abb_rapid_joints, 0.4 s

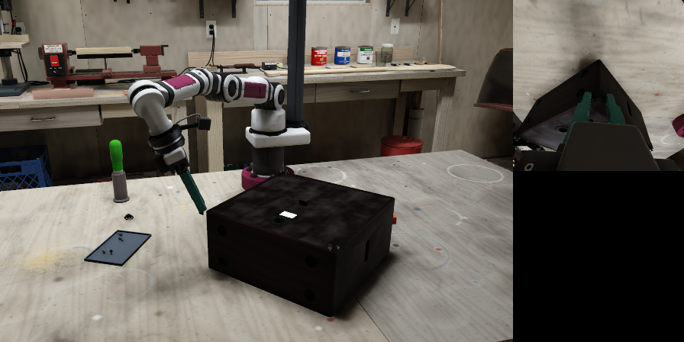R joints 40 71 21 -28 128 7, 440 -278 158, 0 38 -93, -100 2 1, 23. Camera 1333 -389 553, -91 24 -34, 26 97 0
MoveAbsJ [40.1,70.6,21.2,-28.5,128.2,7.1], vmax, fine, tool0;
g_MoveTo 23.0;

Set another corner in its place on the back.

MoveAbsJ [39.3,66.7,30.7,-23.3,119.3,11.5], vmax, fine, tool0;
g_MoveTo 0.0;
